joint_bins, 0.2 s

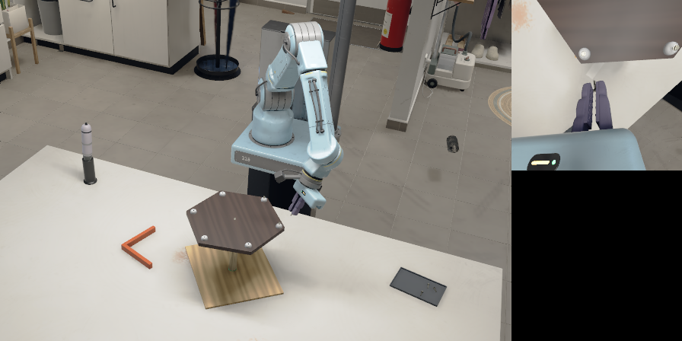R joints -31 37 5 104 -53 50 -87, 530 232 240, 27 -29 -92, -67 -75 4, 6. Torso joints 590. Base. Camera 1850 564 1266, -79 -27 -56, -36 93 6

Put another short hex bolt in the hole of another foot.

156 133 144 104 150 146 82 0 128 128 128 128
